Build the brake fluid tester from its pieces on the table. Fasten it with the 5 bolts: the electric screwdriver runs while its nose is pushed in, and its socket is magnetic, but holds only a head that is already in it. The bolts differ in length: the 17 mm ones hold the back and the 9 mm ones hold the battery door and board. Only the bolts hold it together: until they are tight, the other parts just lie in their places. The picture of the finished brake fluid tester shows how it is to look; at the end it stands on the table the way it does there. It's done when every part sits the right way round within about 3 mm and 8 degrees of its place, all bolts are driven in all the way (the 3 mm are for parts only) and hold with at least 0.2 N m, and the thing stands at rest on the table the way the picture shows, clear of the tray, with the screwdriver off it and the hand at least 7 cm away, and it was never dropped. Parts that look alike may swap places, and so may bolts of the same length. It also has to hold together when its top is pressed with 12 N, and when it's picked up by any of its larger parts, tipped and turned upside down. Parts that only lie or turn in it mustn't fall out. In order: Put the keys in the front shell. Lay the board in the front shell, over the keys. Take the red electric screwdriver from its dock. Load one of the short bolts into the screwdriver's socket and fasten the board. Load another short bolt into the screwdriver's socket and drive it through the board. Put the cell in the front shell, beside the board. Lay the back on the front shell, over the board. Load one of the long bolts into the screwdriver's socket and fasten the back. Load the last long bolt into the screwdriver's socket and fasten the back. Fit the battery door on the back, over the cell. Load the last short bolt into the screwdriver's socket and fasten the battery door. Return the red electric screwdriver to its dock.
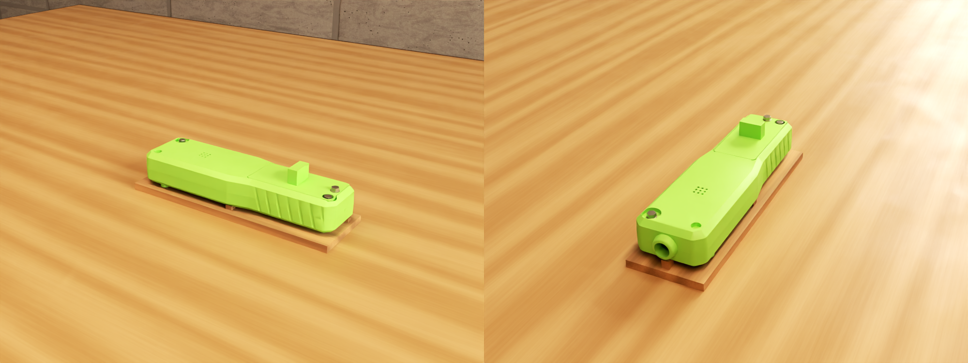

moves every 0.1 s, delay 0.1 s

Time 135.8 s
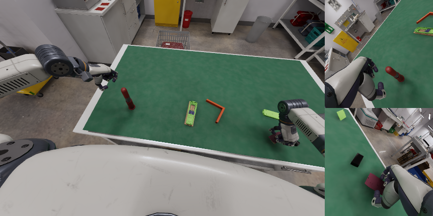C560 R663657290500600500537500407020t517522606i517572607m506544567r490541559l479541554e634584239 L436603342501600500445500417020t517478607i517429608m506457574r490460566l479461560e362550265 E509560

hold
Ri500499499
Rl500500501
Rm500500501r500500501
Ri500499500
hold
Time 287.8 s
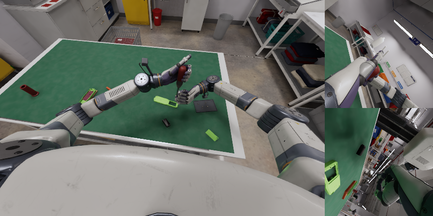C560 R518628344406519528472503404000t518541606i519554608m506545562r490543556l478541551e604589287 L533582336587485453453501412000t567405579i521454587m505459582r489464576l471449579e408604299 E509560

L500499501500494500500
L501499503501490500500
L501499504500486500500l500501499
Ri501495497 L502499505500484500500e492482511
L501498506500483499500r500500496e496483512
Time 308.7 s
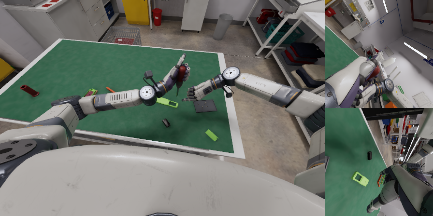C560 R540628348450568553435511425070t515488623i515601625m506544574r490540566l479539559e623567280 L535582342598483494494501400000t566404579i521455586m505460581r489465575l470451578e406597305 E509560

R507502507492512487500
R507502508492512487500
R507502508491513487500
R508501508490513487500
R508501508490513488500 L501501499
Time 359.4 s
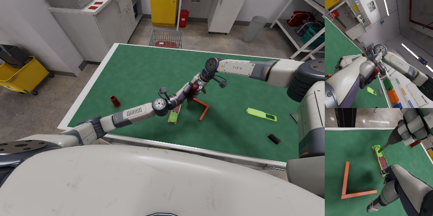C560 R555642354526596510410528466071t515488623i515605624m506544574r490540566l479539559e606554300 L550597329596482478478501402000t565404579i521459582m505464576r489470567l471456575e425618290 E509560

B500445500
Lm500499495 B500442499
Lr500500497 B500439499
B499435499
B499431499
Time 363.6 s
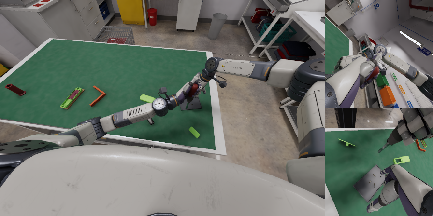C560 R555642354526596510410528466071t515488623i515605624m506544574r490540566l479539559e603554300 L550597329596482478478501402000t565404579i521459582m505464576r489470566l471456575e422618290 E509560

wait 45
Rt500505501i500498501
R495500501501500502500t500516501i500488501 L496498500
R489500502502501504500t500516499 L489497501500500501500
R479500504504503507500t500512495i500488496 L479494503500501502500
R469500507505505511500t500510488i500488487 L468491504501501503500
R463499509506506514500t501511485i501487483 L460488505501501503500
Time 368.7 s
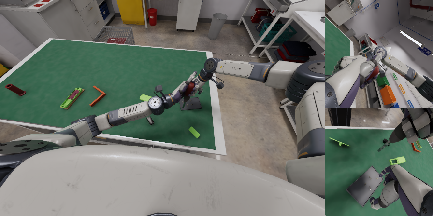C560 R546642356517598514407520471041t515509618i515585620m506544574r490540566l479539559e603556300 L542595330596484477477501403000t565404579i521459582m505464576r489470566l471456575e413613292 E509560

R461498509506507515500t501511488i501490488 L456488505501502503500
R461496510507508516500t501512494i501490495 L455487506501502503500
R463495511507509516500t501510498i501490499 L454488506501502503500
R465493512506509515500t501511499i502488500 L454487506
R465491513506510515500t501507500i501495500 L454487506500502503500
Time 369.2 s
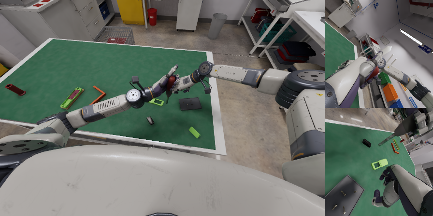C560 R528641361495597523401499484017t517525607i517569608m506544574r490540566l479539559e603562300 L521589332596488475475501403000t565404579i521459582m505464576r489470566l471456575e396604289 E509560

R467490514506510515500t500504500i500495500 L455487506501502503500
R470489514505511515500t500498500i500498499 L454486506501502503500
R473488514505512514500t499499498i501492497m500500499r500500499l500500499 L454487506501502503500e474484475
R476488513504512514500t501508495i503487494m500500497r500500497l500500497 L456486506
R479488513504512514500t501514493i503485492m500500497l501500497 L456486506501501502500
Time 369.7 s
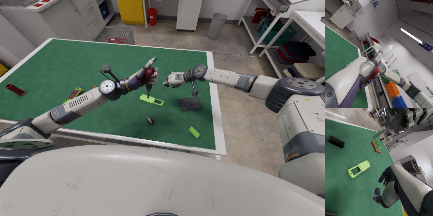C560 R510634369475590535404472504004t517531605i519556605m506544573r490540564l479539558e600570300 L495582336596493472472500404000t565404579i521459582m505464576r489470566l471456575e378593274 E509560

R481487515503513513500t500497502i499506503m500499500r500500499l501500500 L455486506501502503500e485489475
R483486515503513513500t500495504m500500503r500500502l500500502 L455485505501502503500i501501495
R485486514503514513500 L454486505501502503500e491495477
R489488513502515512500i499503501r500500502l500500502 L455487506501501503500e494500480
R492488513501515511500 L459489506500501503500r500500496
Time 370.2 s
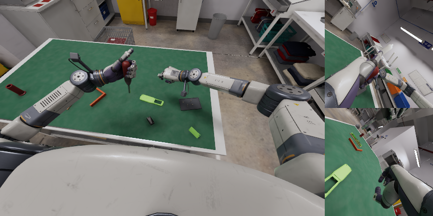C560 R501627378466581547417451525006t518532606i518562608m506544574r490540565l479539559e598575299 L472575338595499470470500405000t565404579i522460582m505464576r489471566l471456575e372589262 E509560

R495489514501514511500 L468492505500501502500i500500495
R497489514500515511500 L477494504e501503494
R500490513499516511500 L488497502
R502491512499516510500
R505495511499516509500
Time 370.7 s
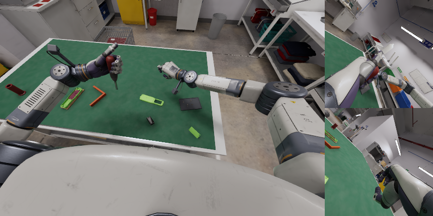C560 R500622385465575556437437545006t518532606i518562608m506544574r490540566l479539560e595574301 L461573339595500469469500405000t565404579i521460582m505465576r489471566l471456575e372590259 E509560

R507496511498516509500 L500500500501501501500
R508498510497516509500
R509499508497516508500
R511500507496516507500e496499502 L501499500
R513501506495517507500
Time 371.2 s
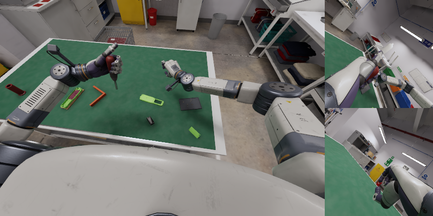C560 R505621390470573561463432564006t518532606i518562608m506544574r490540566l479539560e594575301 L461573339595500468468500405000t565404579i521460582m505465576r489471566l471456575e372590259 E509560

R514503505495517507500
R514507502494516506500
R516508501494516506500e498503501
R517509500493516505500
R517510497493516505500
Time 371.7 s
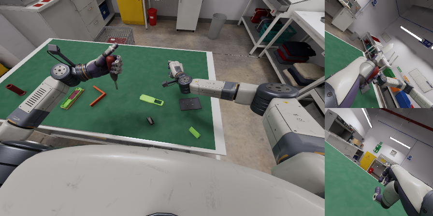C560 R512623391479576561489436576006t518532606i518562608m506544574r490540566l479539560e593576301 L461573340595500468468500405000t565404579i521460582m505465576r489471566l471456575e372590259 E509560

R517510495492516504500
R518513492491516504500
R517514492491516504500
R517516490490516503500e498505499
R517516488490515503500
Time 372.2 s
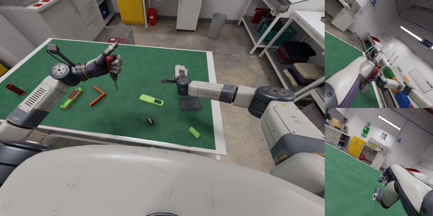C560 R523631387490585552520451585006t518532606i518562608m506544574r490540566l479539560e592580300 L461572340595500468468500405000t565404579i521460582m505465576r489471566l471456575e372590259 E509560

R517516485489515502500
R517517482488515502500
R515517480488514502500
R514518480488514501500e498504498
R514518478487514501500
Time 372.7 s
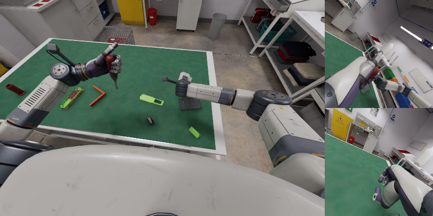C560 R531639379497593537541467585006t518532606i518562608m506544574r490540566l479539560e592583299 L461572340595500468468500405000t565404579i521460582m505465576r489471566l471456575e372590259 E509560

R514518476487513501500
R513517474486512501500
R512516474486512500500
R511514472486512500500e500504498
R509513471486511500500
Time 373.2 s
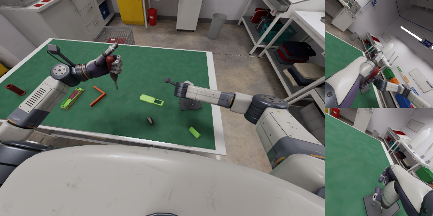C560 R538649365501599514561488578006t518532606i518562608m506544574r490540566l479539560e592586297 L461573340595500468468500405000t565404579i521460582m505465576r489471566l471456575e372590259 E509560

R506508477489508500500
R504506484492505500500
R502505491495503500500
R501507496
R499510499
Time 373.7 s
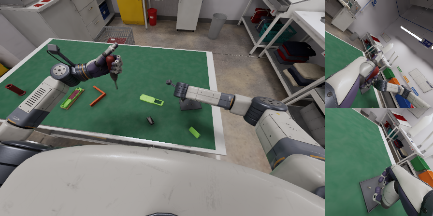C560 R540653355502600499569500572006t518532606i518562608m506544574r490540566l479539560e593588296 L461573340595500468468500405000t565404579i521460582m505465576r489471566l471456575e372590259 E509560

R499514500
R499513500
R500510500
R500505500
hold
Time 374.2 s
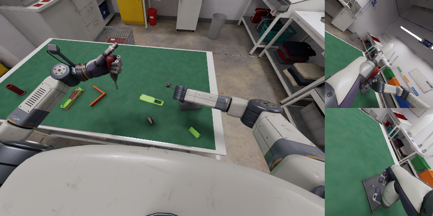C560 R540659355502600499569500572006t518532606i518562608m506544574r490540566l479539560e591591295 L461573340595500468468500405000t565404579i521460582m505465576r489471566l471456575e372590259 E509560

R500500500
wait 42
R499502500500502500500
R497505501499505501500
R496508503498508502500e489503504
R496511504498509503500
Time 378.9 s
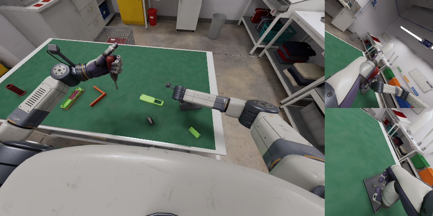C560 R539661356500600497574502568006t518532606i518562608m506544574r490540566l479539560e588592296 L461573340595500468468500405000t565404579i521460582m505465576r489471566l471456575e372590259 E509560

R496511503498507502500
R498509501499504501500
R499507500
R500506499
R501504499
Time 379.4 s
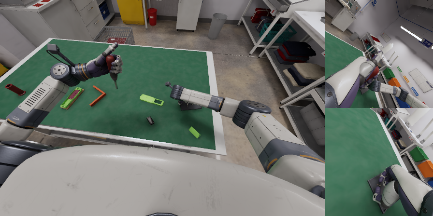C560 R538665356498600496578504562006t518532606i518562607m506544574r490540566l479539560e585594296 L461572340595500468468500405000t565404579i521460582m505465576r489471566l471456575e372590259 E509560

R501503500
hold
R500503499
hold
Rt499500500i499501502
hold
Ri499502502
Rt500501500i500500501
Rt501504498i501497499m500500498r500500499l500500499
Rt501507497i501494498m500500497r500500497l500500497
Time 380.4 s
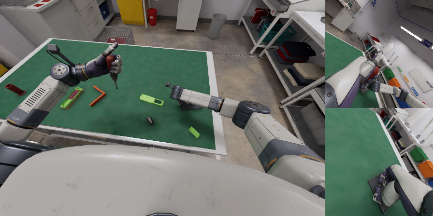C560 R538665357498600496578504562004t517533606i518561607m506544574r490540566l479539559e585594296 L461572340595500468468500405000t565404579i521460582m505465576r489471566l471456575e372590259 E509560

Rt501507497i501494498m500500497
Rt500504499m500500497r500500497l501500497
Rt500503500i500498500m500500497r500500497
Rt500503500i500498500m500500497l500500498
Rt500503499i500497500m500500497r500500497l500500498
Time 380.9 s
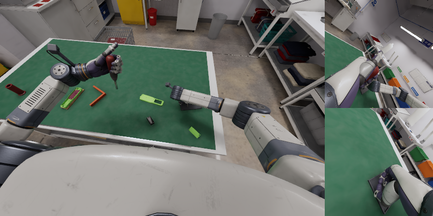C560 R538666356498600496578504562000t518540604i519555605m506544569r490540561l480539555e585595296 L461572340595500468468500405000t565404579i521460582m505465576r489471566l471456575e372590259 E509560

Rt500504499i500496500m500500497l500500498
Rm500500497r500501497l500501498
Ri501495499m500500497l500501498
Rt500505498m500501498
Ri501495498m500501498r500501499l500501499
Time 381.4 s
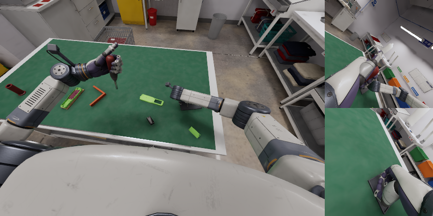C560 R538665356498600496578504562000t518541605i519554606m506544564r490541557l479540552e585594296 L461572340595500468468500405000t565404579i521460582m505465576r489471566l471456575e372590259 E509560

hold
Rt501506497l500501499
Rr499501499
hold
Ri501494498r500501499
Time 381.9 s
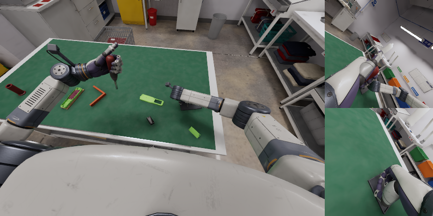C560 R538665356498600496578504562000t518541605i519554606m506545563r490542556l478542551e585595296 L461572340595500468468500405000t565404579i521460582m505465576r489471566l471456575e372590259 E509560

hold
R500501499
R500500499
hold
R500498500
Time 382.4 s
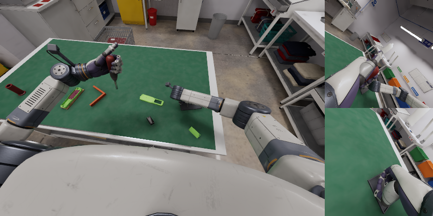C560 R538665356498600496578504562000t518541605i520554607m506545563r490543556l478542551e585594296 L461572340595500468468500405000t565404579i521460582m505465576r489471566l471456575e372590259 E509560

R500496500
R500493500i501494497
R500490500
R500487501
R500487500i500494496
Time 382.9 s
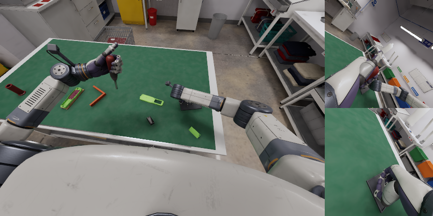C560 R538662356498600496578504562000t518540605i520553607m506545563r490543556l478542551e585594296 L461572340595500468468500405000t565404579i521460582m505465576r489471566l471456575e372590259 E509560

R501490499
R500493499
hold
R500499500
hold
